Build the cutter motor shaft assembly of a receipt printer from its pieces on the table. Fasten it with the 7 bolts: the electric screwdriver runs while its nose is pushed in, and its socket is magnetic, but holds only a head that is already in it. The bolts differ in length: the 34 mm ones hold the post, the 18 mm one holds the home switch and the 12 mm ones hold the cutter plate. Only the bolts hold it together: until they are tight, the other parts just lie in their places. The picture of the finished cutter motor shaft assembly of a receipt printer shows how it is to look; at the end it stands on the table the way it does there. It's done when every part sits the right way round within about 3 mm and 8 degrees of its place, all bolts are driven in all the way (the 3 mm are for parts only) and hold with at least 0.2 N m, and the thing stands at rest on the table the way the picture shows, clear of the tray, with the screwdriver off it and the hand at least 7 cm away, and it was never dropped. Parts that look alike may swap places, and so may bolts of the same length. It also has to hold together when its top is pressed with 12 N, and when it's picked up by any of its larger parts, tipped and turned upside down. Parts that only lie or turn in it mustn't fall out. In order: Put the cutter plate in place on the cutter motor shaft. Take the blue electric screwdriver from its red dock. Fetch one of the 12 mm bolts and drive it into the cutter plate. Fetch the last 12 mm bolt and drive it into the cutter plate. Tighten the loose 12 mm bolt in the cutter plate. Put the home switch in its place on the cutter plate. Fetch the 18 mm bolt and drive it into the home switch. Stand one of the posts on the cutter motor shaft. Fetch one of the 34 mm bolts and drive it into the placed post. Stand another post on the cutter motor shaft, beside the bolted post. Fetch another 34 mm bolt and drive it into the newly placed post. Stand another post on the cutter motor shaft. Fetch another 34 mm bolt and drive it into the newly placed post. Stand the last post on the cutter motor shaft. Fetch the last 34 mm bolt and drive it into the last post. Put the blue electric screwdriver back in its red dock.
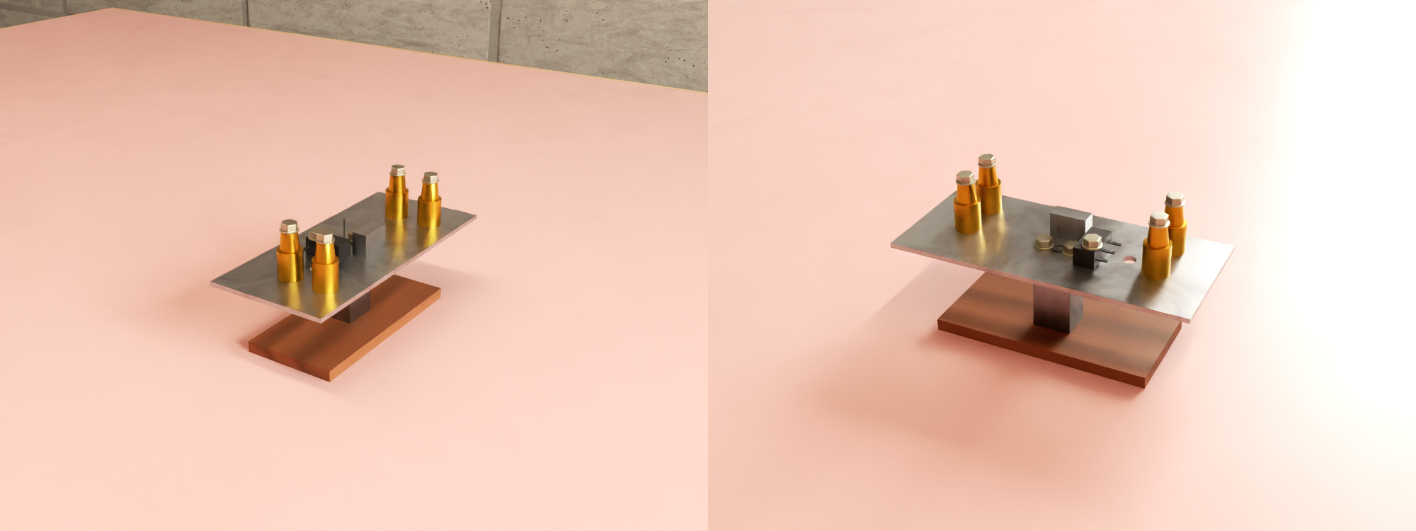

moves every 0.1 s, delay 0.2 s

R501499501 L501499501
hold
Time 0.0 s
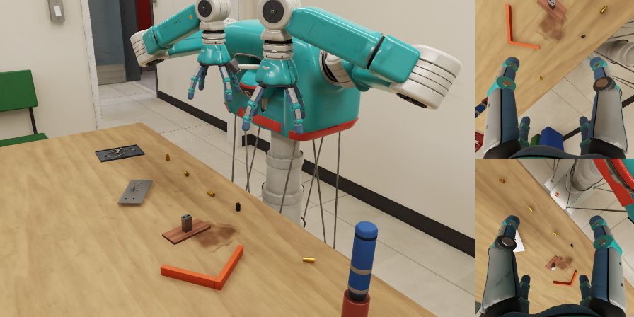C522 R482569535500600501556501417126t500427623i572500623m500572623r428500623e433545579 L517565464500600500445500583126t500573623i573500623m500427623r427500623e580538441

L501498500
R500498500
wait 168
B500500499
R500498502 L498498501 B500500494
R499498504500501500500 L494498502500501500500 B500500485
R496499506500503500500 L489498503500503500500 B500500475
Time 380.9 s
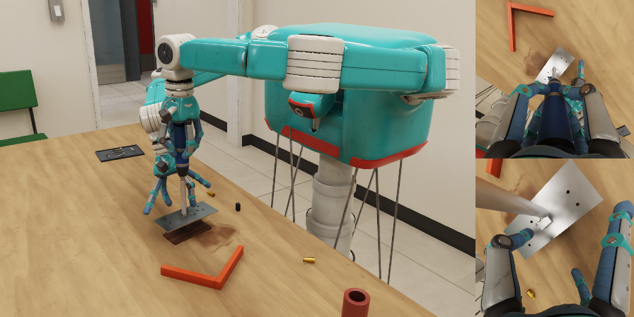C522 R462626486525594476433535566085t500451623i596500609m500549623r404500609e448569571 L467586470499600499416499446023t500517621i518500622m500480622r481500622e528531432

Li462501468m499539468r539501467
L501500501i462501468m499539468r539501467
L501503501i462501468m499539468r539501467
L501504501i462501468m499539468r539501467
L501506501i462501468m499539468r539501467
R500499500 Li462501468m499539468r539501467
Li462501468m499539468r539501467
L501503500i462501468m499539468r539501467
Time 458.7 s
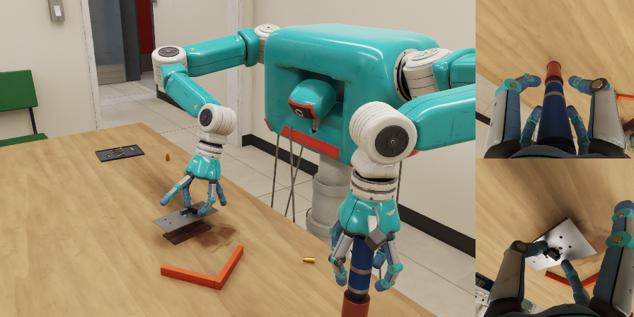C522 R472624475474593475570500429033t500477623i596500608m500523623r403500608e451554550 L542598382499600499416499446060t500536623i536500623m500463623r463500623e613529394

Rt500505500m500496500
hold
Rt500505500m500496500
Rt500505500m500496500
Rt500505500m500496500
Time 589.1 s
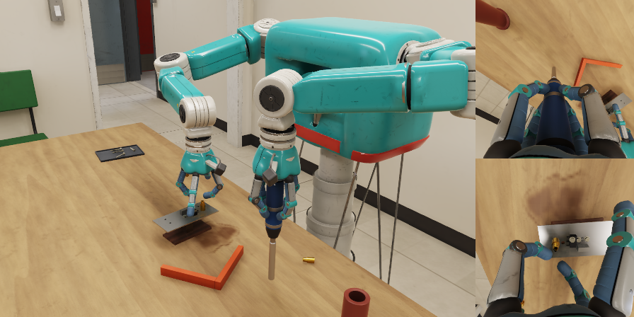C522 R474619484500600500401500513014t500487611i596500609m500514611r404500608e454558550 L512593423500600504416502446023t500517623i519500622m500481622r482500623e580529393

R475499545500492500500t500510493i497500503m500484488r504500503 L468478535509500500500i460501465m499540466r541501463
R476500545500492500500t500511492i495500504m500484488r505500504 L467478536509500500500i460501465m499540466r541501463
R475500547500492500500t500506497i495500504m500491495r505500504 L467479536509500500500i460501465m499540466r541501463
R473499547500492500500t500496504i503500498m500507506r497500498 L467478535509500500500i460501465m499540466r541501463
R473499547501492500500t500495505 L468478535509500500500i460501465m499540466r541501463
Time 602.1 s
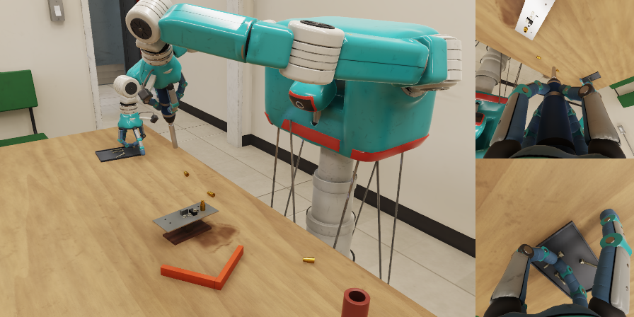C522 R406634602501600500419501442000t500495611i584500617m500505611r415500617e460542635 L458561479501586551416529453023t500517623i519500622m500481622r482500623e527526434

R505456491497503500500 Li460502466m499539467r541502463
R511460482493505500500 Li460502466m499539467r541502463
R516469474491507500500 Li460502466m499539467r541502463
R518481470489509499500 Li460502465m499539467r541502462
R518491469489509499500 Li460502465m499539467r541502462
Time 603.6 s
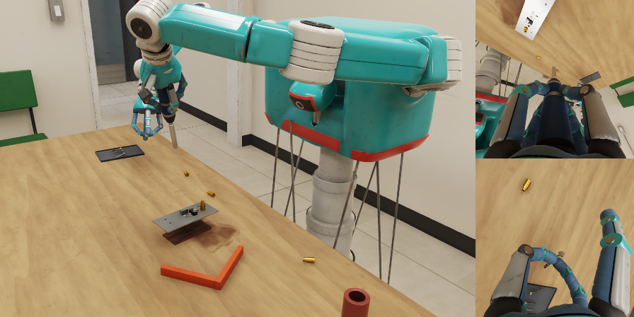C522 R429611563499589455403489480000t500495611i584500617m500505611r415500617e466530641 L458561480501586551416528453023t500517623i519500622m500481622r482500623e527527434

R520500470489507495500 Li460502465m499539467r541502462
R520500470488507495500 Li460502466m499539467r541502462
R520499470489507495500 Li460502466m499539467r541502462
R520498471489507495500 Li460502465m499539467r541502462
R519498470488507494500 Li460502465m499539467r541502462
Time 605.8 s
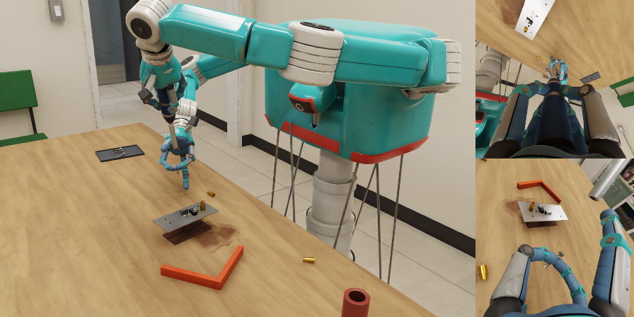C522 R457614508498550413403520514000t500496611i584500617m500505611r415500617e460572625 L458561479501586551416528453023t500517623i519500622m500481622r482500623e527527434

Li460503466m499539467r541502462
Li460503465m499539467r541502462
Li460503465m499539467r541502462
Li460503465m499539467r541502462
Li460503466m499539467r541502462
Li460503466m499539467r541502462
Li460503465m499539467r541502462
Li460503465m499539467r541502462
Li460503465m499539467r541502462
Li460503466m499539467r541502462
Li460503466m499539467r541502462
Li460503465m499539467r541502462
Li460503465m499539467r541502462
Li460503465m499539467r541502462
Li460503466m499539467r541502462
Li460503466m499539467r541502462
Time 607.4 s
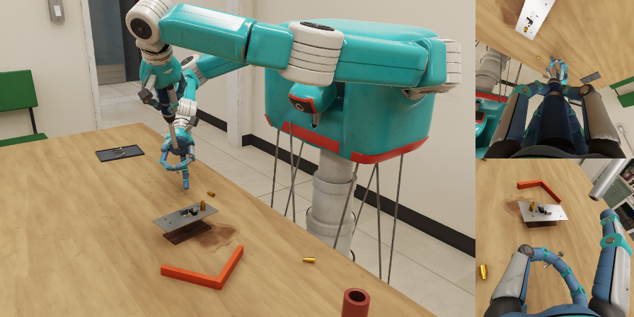C522 R457614508498550413403520514000t500496611i584500617m500505611r415500617e460572626 L458561479501586551416528453023t500517623i519500622m500481622r482500623e527527434

Li460503465m499539467r541502462
Li460503465m499539467r541503462
Li460503465m499539467r541503462
Li460503466m499539467r541503462
Li460503466m499539467r541503462
Rt500502499 Li460503465m499539467r541503462
Li460503465m499539467r541503462
Li460503465m499539467r541503462
Li460503465m499539467r541503462
Li460503465m499539467r541503462
Li460503465m499539467r541503462
Li460503465m499539467r541503462
Li460503465m499539467r541503462
L501500502500498498500i460503466m499539468r541503462
L501505503500494496500i460503466m499539468r541503462
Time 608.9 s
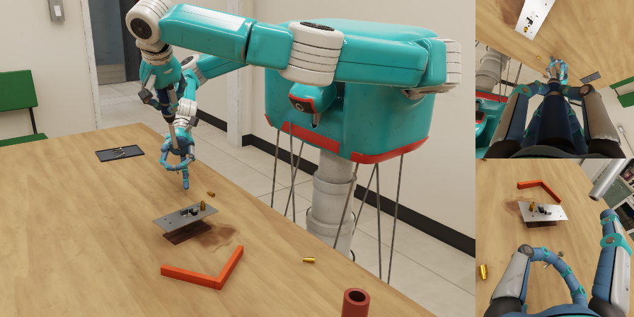C522 R457614508498550413403520514000t500496611i584500617m500505611r415500617e460572626 L458561479501586551416528453023t500517623i519500622m500481622r482500623e527527434

L502512506500488493500i460503465m499539467r541503462
L502518508499483490500i460503465m499539467r541503462
L501519509499482490500i460503466m499539468r541503462
L501517509499484491500i460503466m499539468r541503462
L501513507500489494500i460503466m499539468r541503462
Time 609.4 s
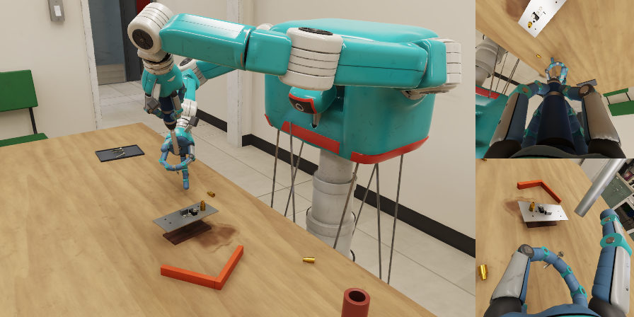C522 R457614508498550413403520514000t500496611i584500617m500505611r415500617e460572626 L459567482501586551429536440023t500517623i519500622m500481622r482500623e527529434

L502509506500494497500i460503466m499539468r541503462
L501503504i460503466m499539468r541503462
Li460503466m499539468r541503462
L501497500500500500500i460503466m499539468r541503462
Li460503466m499539468r541503462
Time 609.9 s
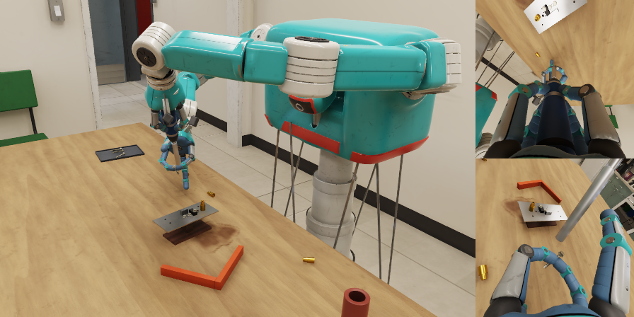C522 R457614508498550413403520514000t500496611i584500617m500505611r415500617e460572626 L459574485501586550444542428023t500517623i519500622m500481622r482500623e527532434

Li460503466m499539468r541503462
Li460503466m499539468r541503462
Li460503466m499539468r541503462
Li460503466m499539468r541503462
Li460503466m499539468r541503462
Li460503466m499539468r541503462
Li460503466m499539468r541503462
Li460503466m499539468r541503462
Li460503466m499539468r541503462
Rm500493494 Li460503466m499539468r541503462
Li460503466m499539468r541503462
Li460503466m499539468r541503462
Li460503466m499539468r541503462
Li460503466m499539468r541503462
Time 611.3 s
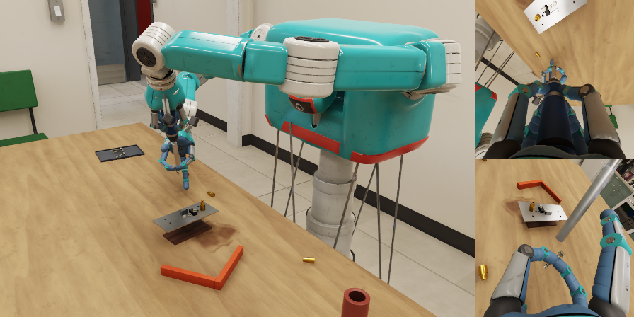C522 R457614508498550413403520514000t500496611i584500617m500505611r415500617e460572626 L459574485501586550444542428023t500517623i519500622m500481622r482500623e527532434

Li460503466m499539468r541503462
Li460503466m499539468r541503462
Li460503466m499539468r541503462
Li460503466m499539468r541503462
Li460503466m499539468r541503462
Li460503466m499539468r541503462
Li460503466m499539468r541503462
Li460503466m499539468r541503462
Li460503466m499539468r541503462
Li460503466m499539468r541503462
Li460503466m499539468r541503462
Li460503466m499539468r541503462
Li460503466m499539468r541503462
Li460503466m499539468r541503462
Li460503466m499539468r541503462
Li460503466m499539468r541503462
Li460503466m499539468r541503462
Li460503466m499539468r541503462
Li460503466m498539468r541503462
Li460503466m498539468r541503462
L500498501i460503466m498539468r541503462
L497499502i460503466m498539468r541503462
L495500504i460503466m498539468r541503462
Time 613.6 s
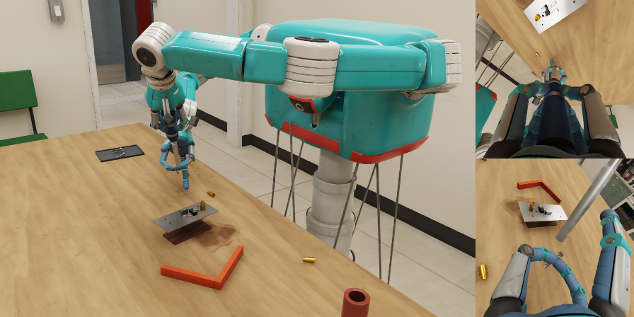C522 R457614508498550413403520514000t500496611i584500617m500505611r415500617e460572626 L459574485501586550444542428023t500517623i519500622m500481622r482500623e527532434

L495500504i460503466m498539468r541503462
L496499503i460503466m498539468r541503462
L497499503i460503466m498539468r541503462
L499500503500499500500i460503466m498539468r541503462
L500500502i460503466m498539468r541503462
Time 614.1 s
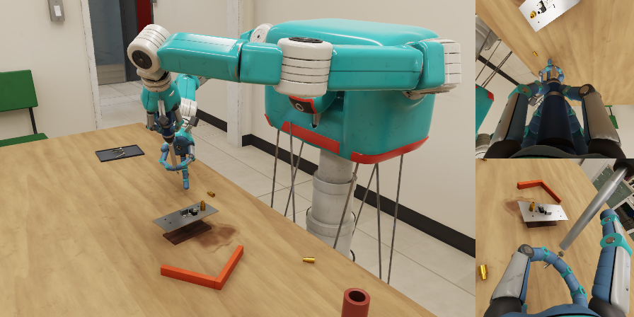C522 R457614508498550413403520514000t500496611i584500617m500505611r415500617e460572626 L456576487501586550444542428023t500517623i519500622m500481622r482500623e525533438

L501500501i460503466m498539468r541503462
L501500502i460503466m498539468r541503462
Li460503466m498539468r541503462
L501499501i460503466m498539468r541503462
Li460503466m498539468r541503462
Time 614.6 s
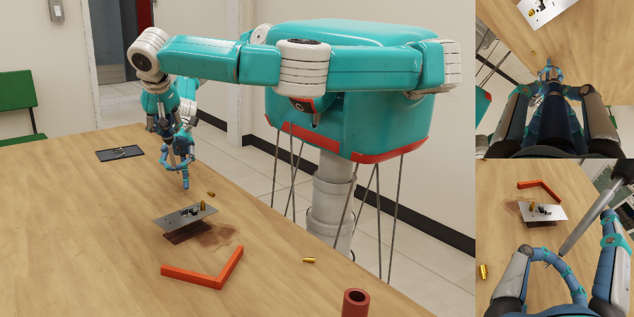C522 R457614508498550413403520514000t500496611i584500617m500505611r415500617e460572626 L456577488501586550445542428023t500517623i519500622m500481622r482500623e524534439

L501498501i460503466m498539468r541503462
L500498501i460503466m498539468r541503462
Li460503466m498539468r541503462
Li460503466m498539468r541503462
L500498501i460503466m498539468r541503462
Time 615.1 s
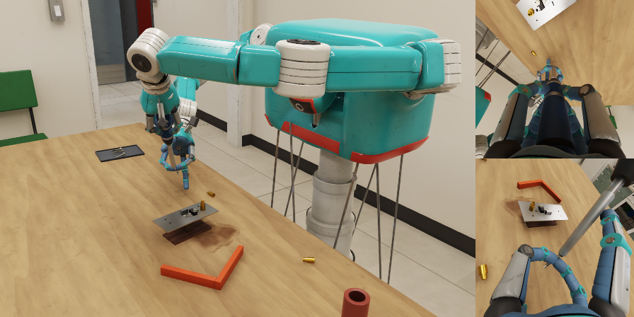C522 R457614508498550413403520514000t500496611i584500617m500505611r415500617e460572626 L455577488501586551445543428023t500517622i519500622m500481622r482500623e524534439

L500498501499500499500i460503466m498539468r541503462
L500498501499497498500i460503466m498539468r541503462
L500498501500493496500i460503466m498539468r541503462
L501498500500492495500i460503466m498539468r541503462
L501498500500492496500i460503466m498539468r541503462
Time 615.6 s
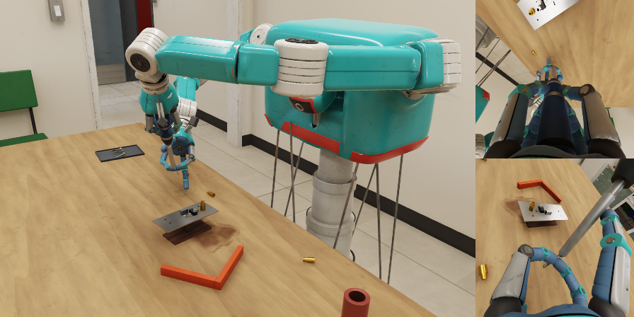C522 R457614508498550413403520514000t500496611i584500617m500505611r415500617e460572626 L455577488501587550449543426023t500517622i519500622m500481622r482500623e524534440

L501498501500492496500i460503466m498539468r541503462
L501498501499492496500i460503466m498539468r541503462
L501498501499492496500i460503466m498539468r541503462
L501499501500492495500i460503466m498539468r541503462
L501499500500492495500i460503466m498539468r541503462
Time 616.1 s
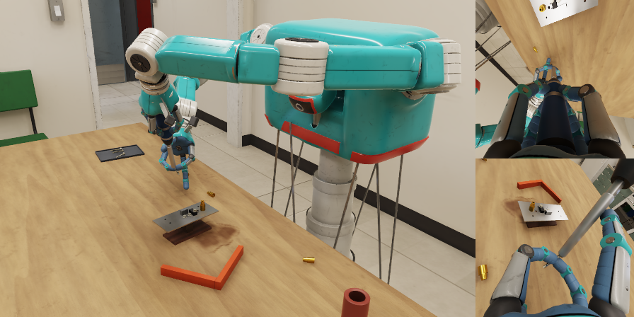C522 R457614508498550413403520514000t500496611i584500617m500505611r415500617e460572626 L455577488501587550464547419023t500517622i519500622m500481622r482500623e524533440

L502499500500493496500i460503466m498539468r541503462
Li460503466m498539468r541503462
L502498500i460503466m498539468r541503462
L502497501499499500500i460503466m498539468r541503462
L502497501i460503466m498539468r541503462
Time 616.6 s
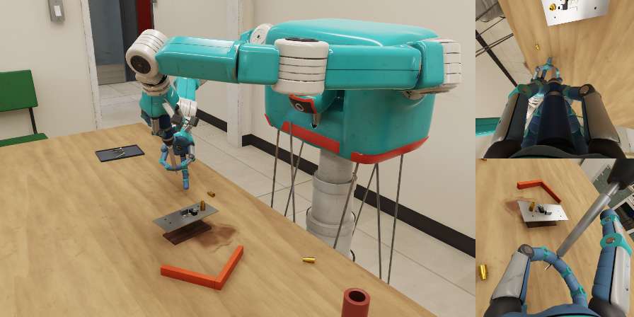C522 R457614508498550413403520514000t500495611i584500617m500505611r415500617e460572626 L455578488502586550477549416023t500517622i519500622m500481622r482500623e524533440

L502497501i460503466m498539468r541503462
L502498500i460503466m498539468r541503462
L502498500i460503466m498539468r541503462
Li460503466m498539468r541503462
Li460503466m498539468r541503462
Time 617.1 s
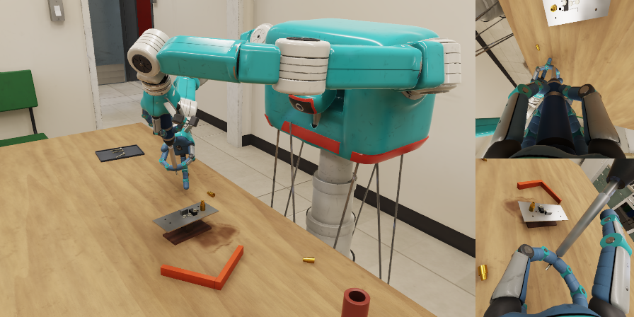C522 R457614508498550413403520514000t500495611i584500617m500505611r415500617e460572625 L456578488501587550477549416023t500517622i519500622m500481622r482500623e524533439

Li460503466m498539468r541503462
Li460503466m498539468r541503462
Li460503466m498539468r541503462
Ri499500501r502500501 Li460503466m498539468r541503462
Ri498500502m500494495r503500502 Li460503466m498539468r541503462
Rt500502499 Li460503466m498539468r541503462
Ri499500501m500495496r501500501 Li460503466m498539468r541503462
Rr499500499 Li460503466m498539468r541503462
Rt500501499i502500499m500496496r498500499 Li460503466m498539468r541503462
Ri503500498m500496497r497500498 Li460503466m498539468r541503462
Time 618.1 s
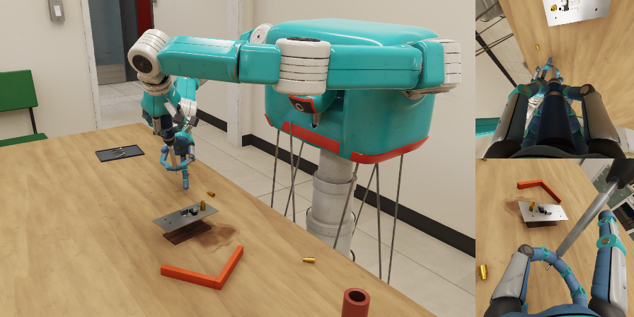C522 R457614508498550413403520514000t500495612i583500619m500505611r417500618e460572625 L456578488501587550477549416023t500517622i519500622m500481622r482500623e524533439

Rr497500498 L501496500i460503466m498539468r541503462
Ri503500498 L501495500i460503466m498539468r541503462
Rr498500499 L501493499i460503465m498539468r541503461
Rm500497497r498500499 L501492497i460503465m498539468r541503461
Ri501500499 L501490495i460503465m498539468r541503461
L500487494i460503466m498539468r541503462
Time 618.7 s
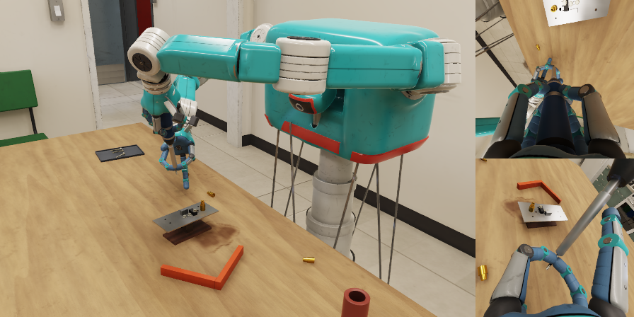C522 R457614508498550413403520514000t500495612i587500616m500505611r414500616e460572625 L456577488501587550477549416023t500517623i519500622m500481622r482500623e524533439

L500485494i460503465m498539468r541503461
L501485494i460503465m498539468r541503461
L501486494i460503465m498539468r541503461
L501489496i460503465m498539468r541503461
R501498500t500502498m500498499r499500499 L501492498i460503465m498539468r541503461
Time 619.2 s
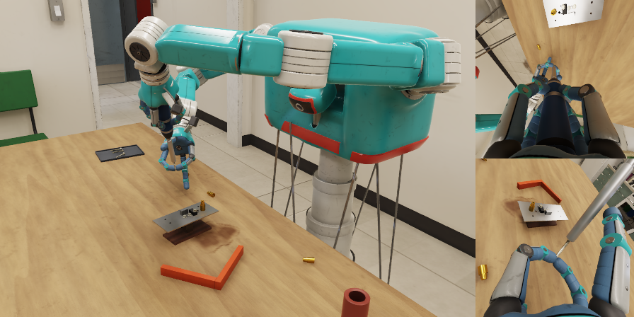C522 R457614508498550413403520514000t500495612i587500615m500505610r413500616e460572626 L456571484501587550477549416023t500517623i519500622m500481622r482500623e525530438

Ri501500500 Li460503465m498539468r541503461
Li460503465m498539468r541503461
Rt500502499 Li460503465m498539468r541503461
Ri502500498 Li460503465m498538468r541503461
Ri503500498 Li460503465m498538468r541503461
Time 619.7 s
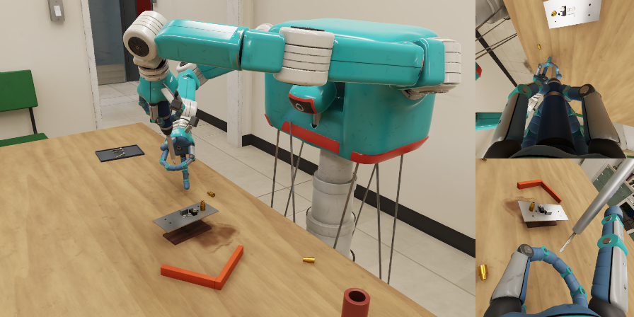C522 R457614508498550413403520514000t500495611i589500615m500505610r412500615e460572625 L456569483501587550477549416023t500517623i519500622m500481622r482500623e525529438

Rm500498499 Li460503465m498538468r541503461
Li460503465m498539468r541503461
Li460503465m498538468r541503461
Li460503465m498538468r541503461
L501497500i460503465m498538468r541503461
Li460503465m498538468r541503461
Li460503465m498538468r541503461
Li460503465m498538468r541503461
Li460503465m498538468r541503461
Li460503465m498538468r541503461
Li460503465m498538468r541503461
Li460503465m498538468r541503461
Li460503465m498538468r541503461
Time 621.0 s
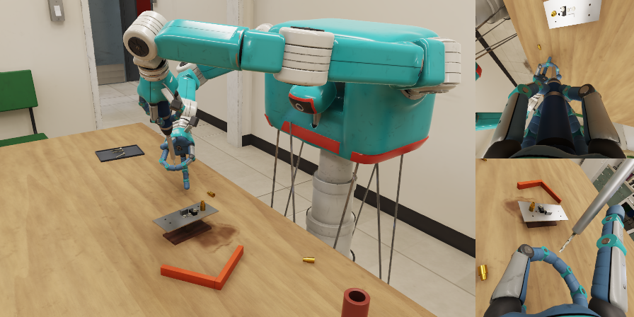C522 R457614508498550413403520514000t500495611i590500614m500505610r412500615e460572625 L456570483501587550477549416023t500517623i519500622m500481622r482500623e525529438

Li460503465m498538468r541503461
Li460503465m498538468r541503461
Li460503465m498538468r541503461
Li460503465m498538468r541503461
Li460503465m498538468r541503461
Li460503465m498538468r541503461
Li460503465m498538468r541503461
Li460503465m498538468r541503461
Li460503465m498538468r541503461
Li460503465m498538468r541503461
Li460503465m498538468r541503461
Li460503465m498538468r541503461
Li460503465m498538468r541503461
Li460503465m498538468r541503461
Li460503465m498538468r541503461
Li460503465m498538468r541503461
Li460503465m498538468r541503461
Li460503465m498538468r541503461
Li460503465m498538468r541503461
Li460503465m498538468r541503461
Li460503465m498538468r541503461
Li460503465m498538468r541503461
Li460503465m498538468r541503461
Li460503465m498538468r541503461
Li460503465m498538468r541503461
Rt500506495m500491494 L502494500500501501500i460503465m498538468r541503461
Rt500513489i500500499m500482484r502500501 L504490500498503502500i460503465m498538468r541503461
Rt500518481i499500501m500476472r505500503 L507488500496506504500i460503465m498538468r541503461
Ri497500502m500475471r506500504 L511490499493510505500i460503465m498538468r541503461
Rt500517482i497500502r506500503 L515493498490513506500i460503465m498538468r541503461
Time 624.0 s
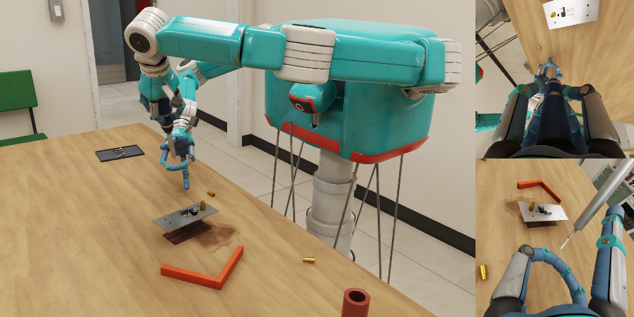C522 R457614508498550413403520514000t500497610i590500614m500504610r413500615e460572625 L457568483501588548474547416023t500517623i519500622m500481622r482500623e525528438

Rt500517482i497500502r506500503 L516496498489515507500i460503465m498538468r541503461
R500498497503500500500t500514487i499500500m500478478r502500501 L516497498489516507500i460503465m498538468r541503461
R499498491508499499500t500494504i504500497m500498500r494500497 L517499498489516506500i460503465m498538468r541503461
R498499482515497498500t500465513i508500494m500532513r486500491 L517500497489516505500i460503465m498538468r541503461
R498499472523496497500t500457513i510500492m500546513r487500491 L517500497489516504500i460503465m498538468r541503461
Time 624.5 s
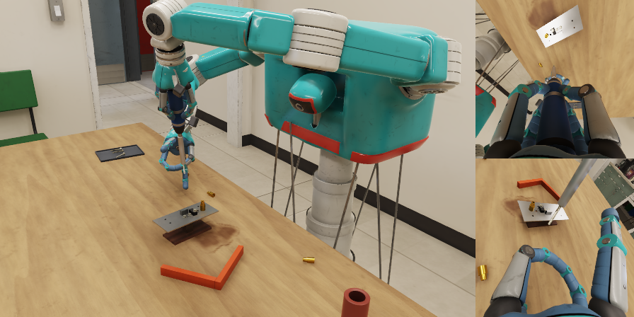C522 R457615507498553415403520514000t500497610i586500617m500504610r420500619e460572625 L464566482500595530447526419023t500517622i519500622m500481622r482500623e529522434

R497499465529495496500t500462508r490500492 L516500498489516503500i460503465m498538468r541503461
R497499461532494495500t500479501 L516500498489516503500i460503465m498538468r541503461
R497500462532493494500e487476413 L514500498490515502500i460503466m498538469r541503462
R498500464531493494500r498500499 L512501499492512501500i460503466m498538469r541503462
R498501466528493495500 L510501500494509501500i460503466m498538469r541503462
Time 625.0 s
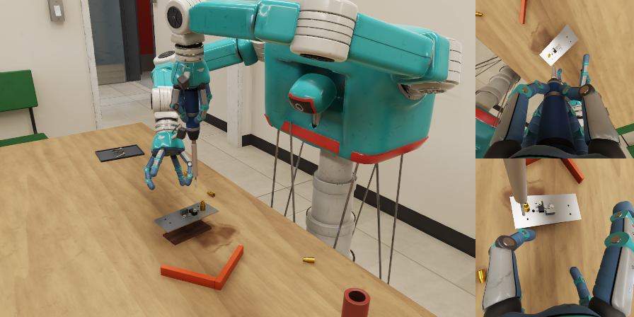C522 R455616491510586450403520515081t500453624i595500609m500547624r405500609e446563594 L473568479499600510423506436023t500517622i519500622m500481622r482500623e531517431

R498505471524495495500t500499500 L507502500496506500500i460503466m498538469r542503462
R497506478519496496500 L504501500497504500500i460503465m498538468r542503461
R497507487512498498500 Li460503465m498538468r542503461
R498506495505499499500 L502498501i460503466m498538469r541503461
R499502499501500500500 Li460503466m498538469r541503461
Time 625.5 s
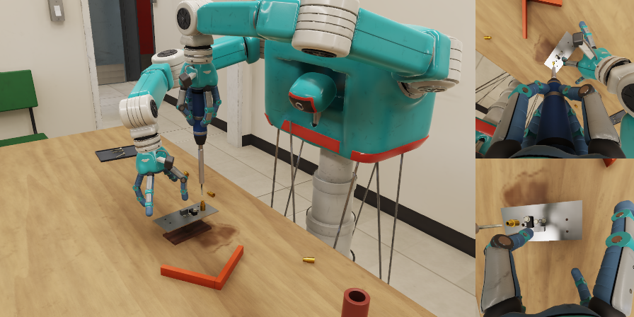C522 R454619476523597494404523514086t500450623i596500608m500550623r403500608e452556552 L476570479499600501415500447023t500517622i519500622m500481622r482500623e532515431

Li460503466m498538469r541503461
Li460503466m498538469r542503462
Li460503465m498538468r542503461
Li460503465m498538468r542503461
R501499501 Li460503466m498538469r542503461
Li460503466m498538469r541503461
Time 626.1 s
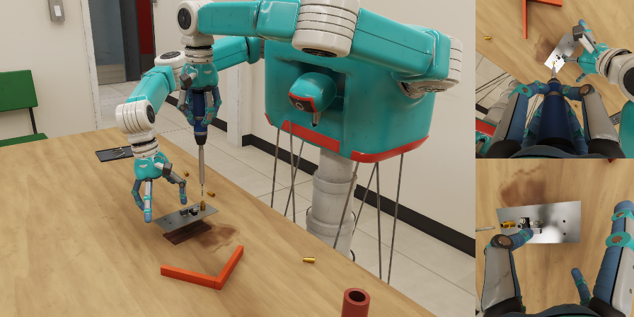C522 R453621475523597496404523514086t500450623i596500608m500550623r403500608e454557548 L476570479499600501415500447023t500517622i519500622m500481622r482500623e532515431

Li460503466m498538469r541503461
Li460503465m498538468r541503461
Li460503465m498538468r542503461
Li460503466m498538469r542503461
Li461503466m498538469r542503461
Li460503466m498538469r542503461
Li460503466m498538469r541503461
Li460503466m498538469r541503461
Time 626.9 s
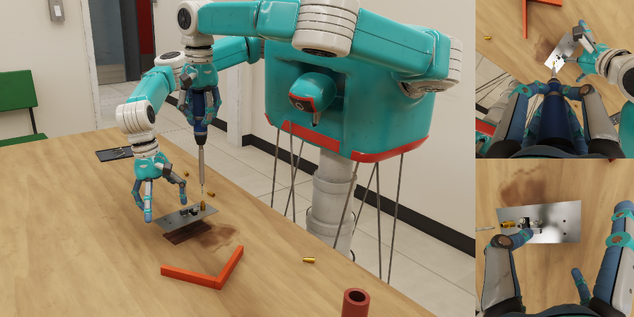C522 R453621475523597496404523514086t500450623i596500608m500550623r403500608e454557548 L476570479499600501415500447023t500517622i519500622m500481622r482500623e532515431

Li460503466m498538469r542503461
Li460503465m498538468r542503461
Li460503465m498538468r542503461
Li460503466m498538469r542503461
Li461503466m498538469r542503461
Li460503466m498538469r542503461
Li460504466m498538469r542503461
Li460504466m498538469r542503461
Li460504466m498538469r542503461
Li460504466m498538469r542503461
